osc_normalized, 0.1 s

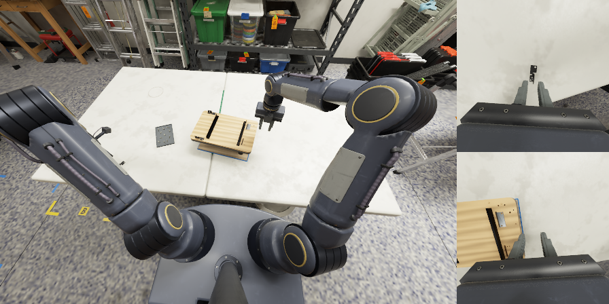R 523 -117 155, 1 -1 -100, -18 -98 1, 32. L 327 591 52, 0 -1 -100, -46 -89 1, 20. Base. Camera 41 8 694, 52 5 -85, 10 -100 0

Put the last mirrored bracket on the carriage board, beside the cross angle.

[0.000, 0.000, 0.000, 0.000, 0.000, 0.000, 0.41, 0.001, 0.000, -0.051, 0.014, 0.002, 0.000, 0.63, 0.000, 0.000, 0.000]
